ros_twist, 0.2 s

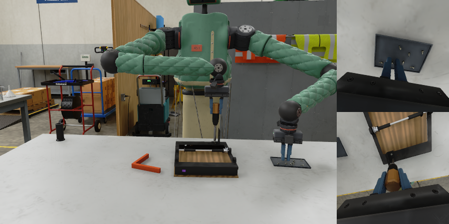R 580 56 202, 0 0 -100, 0 -100 0, 31. L 709 353 29, 0 1 -100, 14 99 1, 10. Camera 1870 -38 475, -97 -10 -21, -10 99 0

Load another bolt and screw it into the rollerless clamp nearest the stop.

right_twist: {linear: {x: 0.000, y: 0.000, z: 0.000}, angular: {x: 0.00, y: 0.00, z: 0.00}}
right_gripper: {position: 0.021}
left_twist: {linear: {x: 0.005, y: 0.003, z: -0.022}, angular: {x: 0.00, y: 0.00, z: 0.00}}
left_gripper: {position: 0.010}
